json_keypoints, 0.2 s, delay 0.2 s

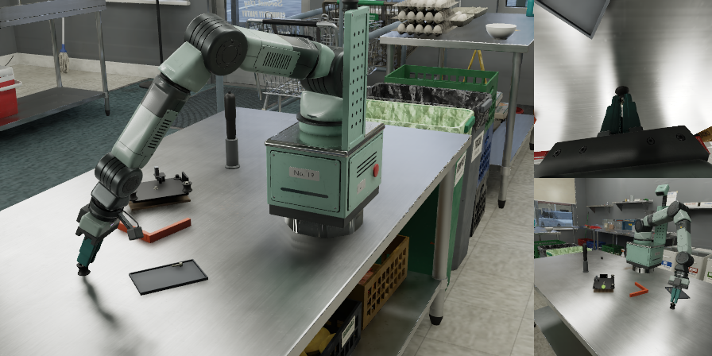R 351 478 40, 43 9 -90, -17 99 1, 8. Camera -629 1469 713, 44 -83 -35, -88 -47 -2
{"arm": {"points": [299.6, 467.5, 147.6, 353.7, 464.1, 39.6, 348.8, 491.9, 40.0]}}

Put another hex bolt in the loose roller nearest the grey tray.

{"arm": {"points": [300.6, 467.2, 145.9, 354.5, 464.6, 37.8, 349.9, 491.0, 38.2]}}
